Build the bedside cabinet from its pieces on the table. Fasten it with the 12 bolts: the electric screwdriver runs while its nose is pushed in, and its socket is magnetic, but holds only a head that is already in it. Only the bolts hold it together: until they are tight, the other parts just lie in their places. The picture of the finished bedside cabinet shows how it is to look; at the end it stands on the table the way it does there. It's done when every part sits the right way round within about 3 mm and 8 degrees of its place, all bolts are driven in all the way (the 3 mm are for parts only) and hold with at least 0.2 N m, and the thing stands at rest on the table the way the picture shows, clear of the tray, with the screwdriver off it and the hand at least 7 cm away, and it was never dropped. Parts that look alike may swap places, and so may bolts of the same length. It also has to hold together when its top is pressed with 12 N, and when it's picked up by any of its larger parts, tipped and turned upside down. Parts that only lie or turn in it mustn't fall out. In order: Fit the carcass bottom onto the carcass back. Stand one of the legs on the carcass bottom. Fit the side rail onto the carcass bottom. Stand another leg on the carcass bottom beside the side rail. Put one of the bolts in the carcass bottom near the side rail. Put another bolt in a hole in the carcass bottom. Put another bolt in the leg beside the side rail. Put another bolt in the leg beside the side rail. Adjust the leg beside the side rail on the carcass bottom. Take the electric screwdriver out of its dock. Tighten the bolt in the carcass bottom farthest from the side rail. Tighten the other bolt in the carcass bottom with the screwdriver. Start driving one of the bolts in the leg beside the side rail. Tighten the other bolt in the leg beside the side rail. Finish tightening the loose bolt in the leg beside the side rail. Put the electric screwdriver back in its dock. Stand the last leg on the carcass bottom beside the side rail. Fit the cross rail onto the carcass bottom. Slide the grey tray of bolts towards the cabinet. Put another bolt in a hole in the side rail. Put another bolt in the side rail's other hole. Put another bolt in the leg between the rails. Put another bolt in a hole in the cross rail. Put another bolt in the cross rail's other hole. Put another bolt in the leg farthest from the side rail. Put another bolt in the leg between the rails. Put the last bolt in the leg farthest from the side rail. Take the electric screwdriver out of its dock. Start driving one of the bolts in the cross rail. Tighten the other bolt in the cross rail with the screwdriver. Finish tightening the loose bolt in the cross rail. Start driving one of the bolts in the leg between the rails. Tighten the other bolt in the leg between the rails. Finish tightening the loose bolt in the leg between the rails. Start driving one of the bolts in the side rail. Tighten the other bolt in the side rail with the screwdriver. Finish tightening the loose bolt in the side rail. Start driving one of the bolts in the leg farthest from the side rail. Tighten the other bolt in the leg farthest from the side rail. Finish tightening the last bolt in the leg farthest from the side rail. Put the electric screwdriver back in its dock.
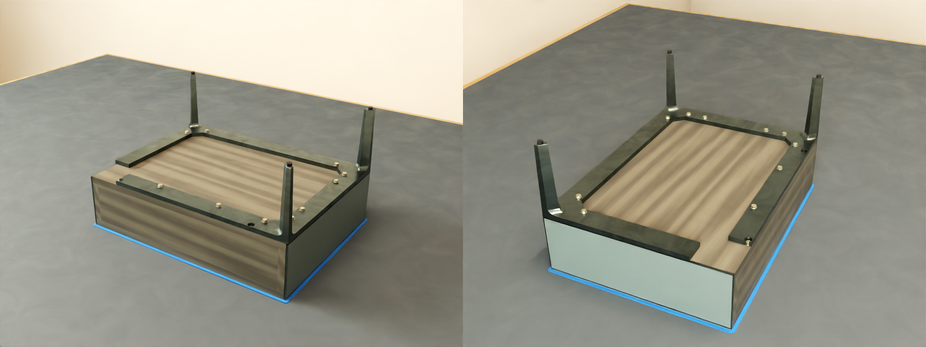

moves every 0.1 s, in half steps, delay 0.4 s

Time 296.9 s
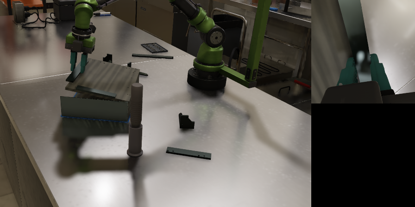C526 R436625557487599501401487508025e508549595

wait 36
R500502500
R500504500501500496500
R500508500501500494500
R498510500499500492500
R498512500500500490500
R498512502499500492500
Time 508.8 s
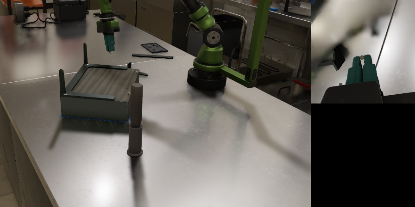C526 R457629633511598484420518557006e514540616

R473498404486484522500
R475504417489488520500
R481508440493492517500
R488508464496494512500
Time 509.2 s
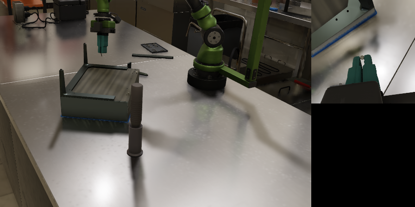C526 R451625610499596473410511542006e519536612

R495506483497498506500
hold
R500500500500500502500
hold
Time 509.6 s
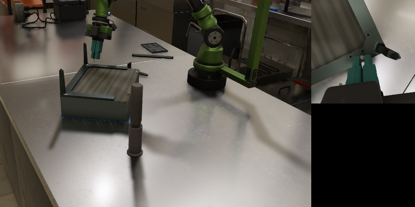C526 R446625594488593466406501534006e521535609

hold
hold
hold
hold
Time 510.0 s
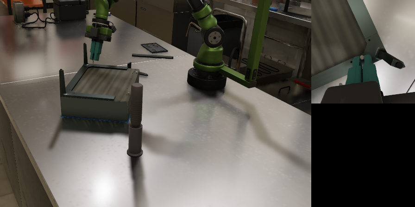C526 R446626593487593465406499534006e521535609

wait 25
R498502500
R498504500
R500506500
R502508500
R502508500
R502506500
R500506500
R500506500
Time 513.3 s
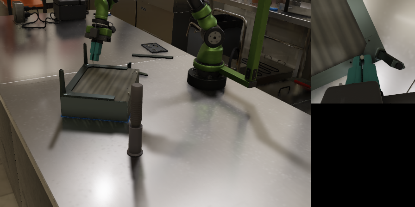C526 R446627593487593465406499534006e520535609

R500504500
R500504500
hold
hold
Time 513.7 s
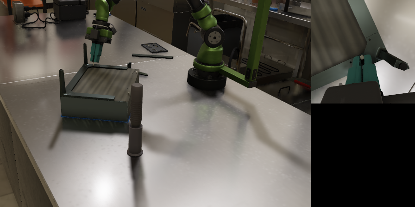C526 R446628593487593465406499534006e520535609

hold
hold
hold
hold
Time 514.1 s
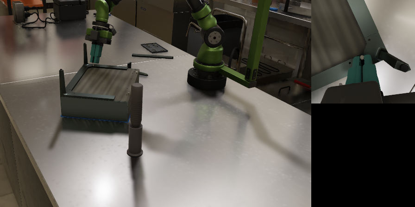C526 R446629593487593465406499534006e520535609

R500500500500500500515
R500500500500500500506
hold
hold
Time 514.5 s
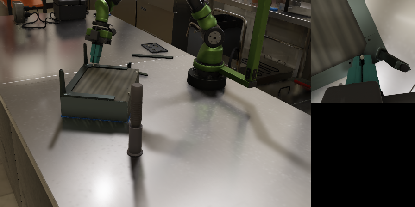C526 R446629593487593465406499534006e520535609

hold
hold
hold
hold
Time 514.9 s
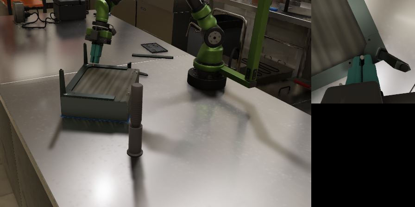C526 R446629593487593465406499534006e520535609

hold
hold
hold
hold
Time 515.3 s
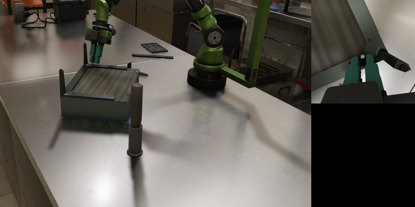C526 R446629593487593465406499534012e520535609

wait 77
R500494500
R500488500
R505486509502500498500
R509488518504502499500
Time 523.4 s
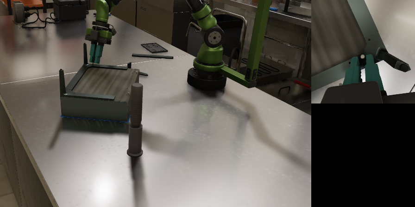C526 R446629593487593465406499534012e520535609

R516496537507504497500
R521506556511506494500
R527518573515508492500
R531528584518510491500
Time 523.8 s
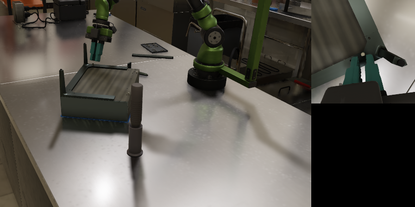C526 R446627594487593466406499534012e521535609

R534532593520510489500
R535532595520510489503
R533530595520512489500
R529526596520514489500
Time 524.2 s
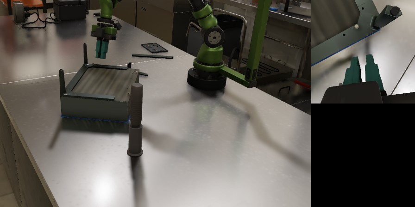C526 R451629607490596475408500538012e523533610

R529522598520516487495
R529518598520516487500e480516501
R530516600520516487500
R530514602521516485500
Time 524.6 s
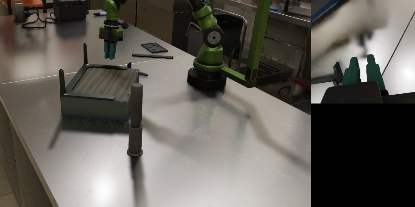C526 R458636628496599490411501546015e521534612

R532512604521518485500
R532510600521518483500
R535508599521520483500
R535508599521520483500
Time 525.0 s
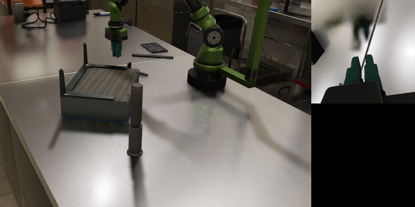C526 R464640649505600505418502557010e517537614

R535506599519518483500
R535506595519518481500
R540504593520520479500
R542504592520520479500
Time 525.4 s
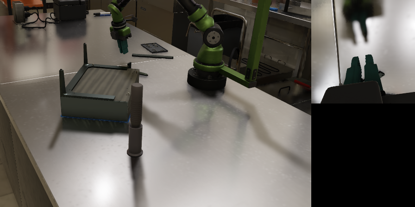C526 R471642671519597518427502568010e511543617

R546504590518518479500
R550504589516518478500
R553504587516518478500
R553506584516518476500e482570548
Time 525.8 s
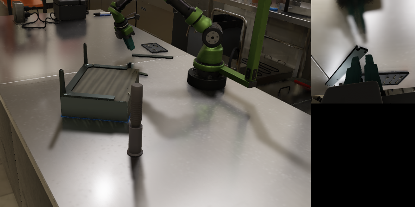C526 R479643692536589527438501578010e503553623

R547508572514516478500
R539508561511512483500
R530504543508508489500
R518502527503506492500
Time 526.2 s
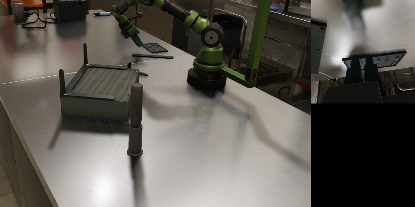C526 R490644711554578531450501586010e498565633

R508500513503502494500
hold
R500500500500500500500
hold
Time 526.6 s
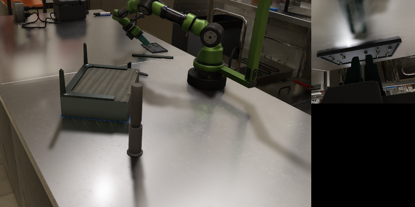C526 R497645722565569531457500590010e497577642

hold
hold
hold
hold
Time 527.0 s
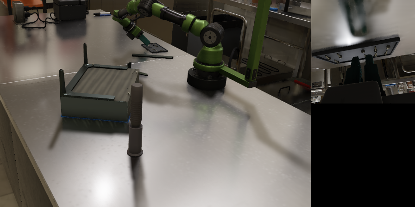C526 R498645724567568531458500591010e497579643

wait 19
R504504503
R509508506
R513514506
R513514506
R514512504
R510508504
R506506503
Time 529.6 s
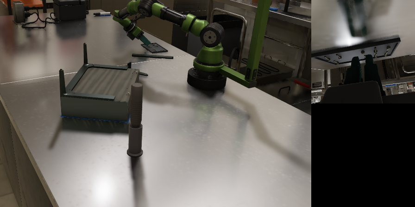C526 R499646724566568531458500591010e497579644

R504504503
hold
hold
R500500500500500500490
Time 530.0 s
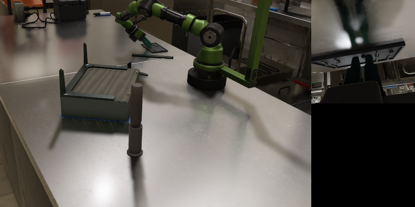C526 R502648725566568531458500591010e497579644

hold
hold
hold
hold
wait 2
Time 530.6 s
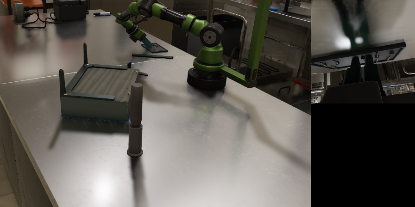C526 R502649725566568531458500591010e498580645

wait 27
R502496500
R502490500
R499482496499500504500
R498474488497500506500
R498468473492498511500
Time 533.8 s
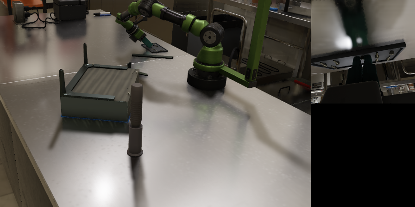C526 R502649725566568531458500591006e498580645

R500462460489496517500
R499460445486496522500
R495462432485496528500
R492462422485498532500e542408452
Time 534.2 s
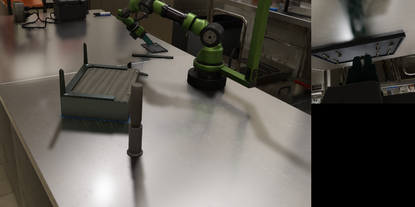C526 R502644724564571530458500591006e498576643

R491460418485500532500
R487458417487502532500
R483458414487504532500
R482458412489504533500
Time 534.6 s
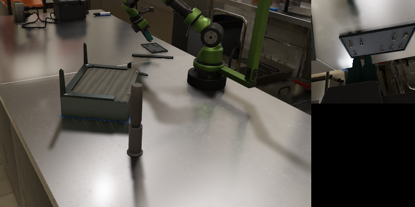C526 R502636711549584524454501589006e504557635

R478460409491506533500
R474464409491510533500
R470466408493510533500
R468466408493512531500
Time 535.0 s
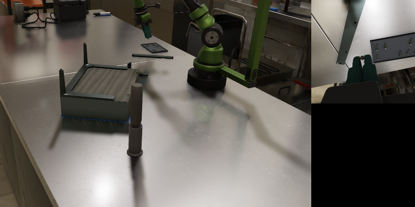C526 R499627693527595515456498590006e517539625

R468466408493514531500
R466470409495514532500
R464474409497516530500
R460478407498516528500
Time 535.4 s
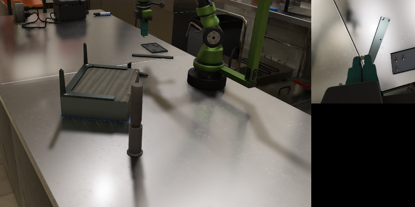C526 R493619673503600509462493592006e535527617

R456480406496516526500
R456482410496518526500
R454484410498520526500
R452488409498520524500
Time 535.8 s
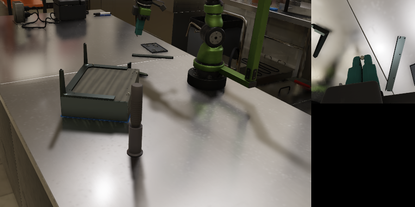C526 R486613653481598507475489596006e554521614

R450494411497522522500
R447502413497522520500
R443508414495522517500
R442512420495520515500
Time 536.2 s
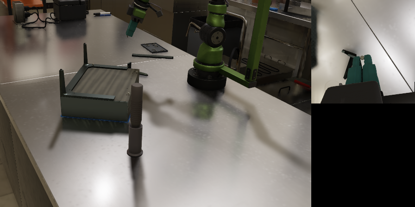C526 R476610633464593509490487599006e564521615

R444518422496520514500
R444524422494520511500
R441530424493520507500
R439538427493520505500
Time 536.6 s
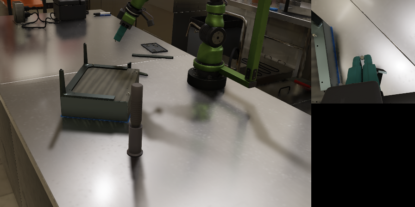C526 R465610614454588513507489599006e560521612

R442544432491518503500
R448544445492514501500
R456538460492512501500
R470528475494508499500
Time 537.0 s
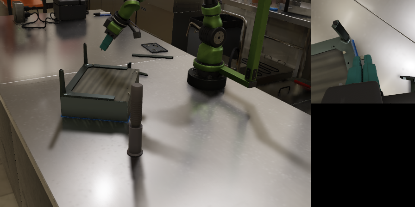C526 R452616597450585517522494597006e546523603

R480518485496504499500
R491510492
hold
hold
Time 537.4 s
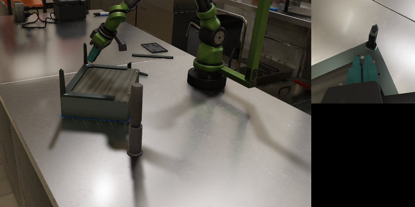C526 R442625586452586518532499595006e533530592

hold
hold
hold
hold
hold
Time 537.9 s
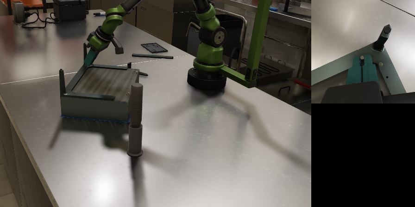C526 R440627585452586517533500594006e529533590

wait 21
R500502500
R500506500
R500508502
R500508502
R502506500
R502506500
R500506500
R500506500
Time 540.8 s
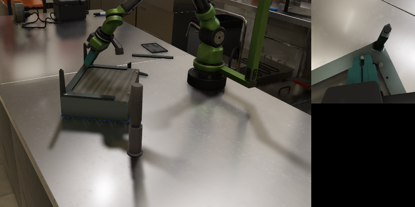C526 R440628585452586517533500594006e529533590

hold
hold
hold
hold
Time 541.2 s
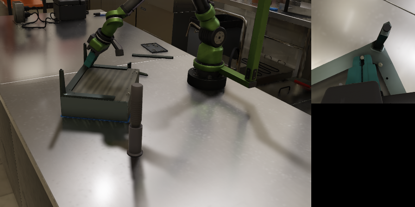C526 R440629585452586517533500594006e529533590

hold
hold
hold
R500500500500500500515
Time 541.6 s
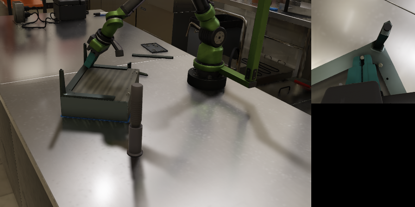C526 R440629585452586517533500594006e529533590

R500500500500500500506
hold
hold
hold
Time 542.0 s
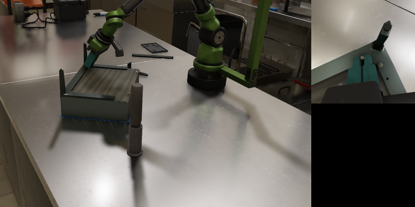C526 R441629585452586517533500594006e529533590

hold
hold
hold
hold
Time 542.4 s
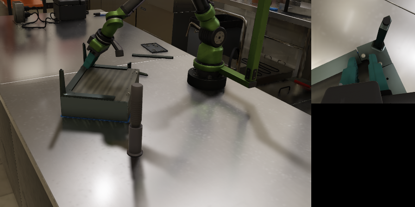C526 R441629585452586517533500594015e529533590

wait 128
R500494500
R502486500498502500500
R502474500496504497500
R504466503495508495500
R503458507491512492500
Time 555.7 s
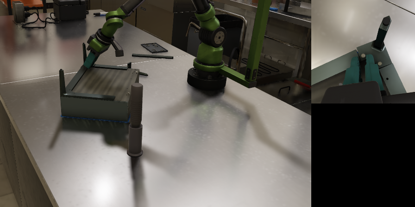C526 R441629585452586517533500594012e529533590

R505454509490518488520
R504454513486522484500
R502458514487524482500
R500462514487524480500
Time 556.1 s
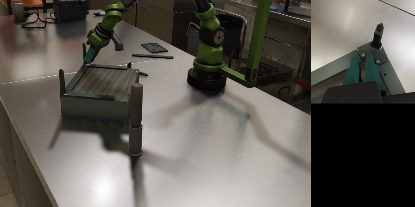C526 R441623586455588516537502593012e530532592

R496468514487524478500
R491474517488524476500
R487480518490524474500
R485486516488524476500
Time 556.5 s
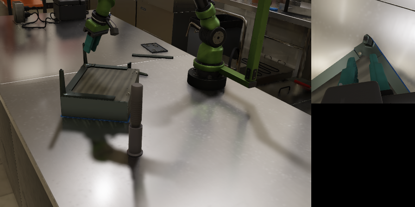C526 R442614588469594514552505585030e530531596

R483494516487524478500
R481500515489522482500
R484502514490520486500
R489502508491514491500
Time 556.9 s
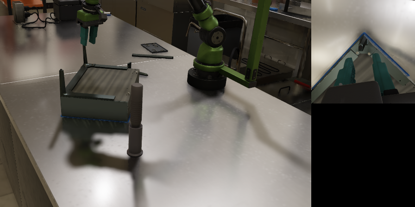C526 R440608592489599510567501574032e523535597

R493502505495508493500
hold
hold
hold
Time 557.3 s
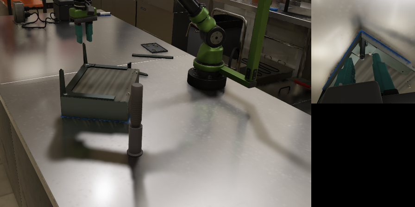C526 R436608595502600502578497563032e513542599

hold
hold
hold
hold
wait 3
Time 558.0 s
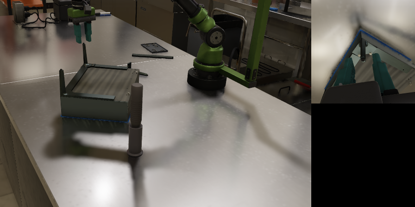C526 R435608595504600501579496561032e510545600

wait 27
R500504500
R500512500
R500520500498502500500
R502526500
R502528500
R502528500
R502522500
R500516500
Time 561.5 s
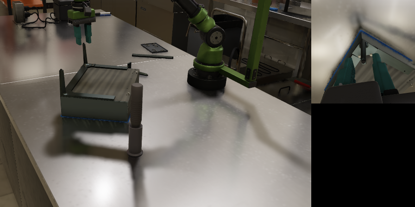C526 R435610595504600500579497561032e510545600

R500510500
hold
R500502500
R500500498500500500468
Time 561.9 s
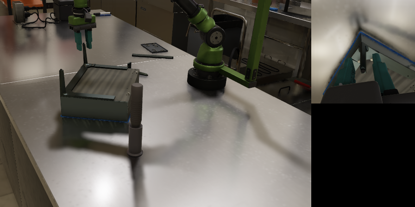C526 R436616595504600500580497560032e510545600

hold
hold
hold
hold
